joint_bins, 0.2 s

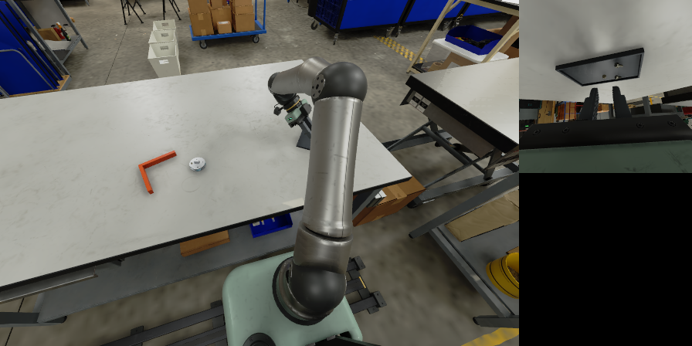R joints 25 44 23 81 -48 98 -34, 515 -216 40, -53 -51 -68, 69 -73 1, 22. Torso joints 306. Base. Camera 4 131 549, 58 -15 -80, -25 -97 0

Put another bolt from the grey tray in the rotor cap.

128 127 128 129 127 127 127 26 128 128 128 128
